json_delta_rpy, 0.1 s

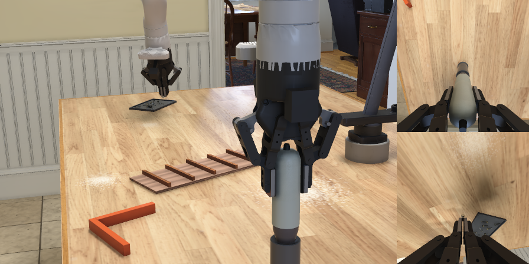R 385 -575 84, -12 -29 -95, 92 -39 0, 2. L 420 564 194, 0 0 -100, -100 0 0, 36. Camera 678 1230 450, -21 -94 -27, -97 22 -3

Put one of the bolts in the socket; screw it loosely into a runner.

{"right": {"position": {"x": 2.4, "y": 22.2, "z": 0.0}, "grip": 0.00}, "left": {"position": {"x": -0.2, "y": 0.0, "z": 13.5}, "grip": 0.30}}
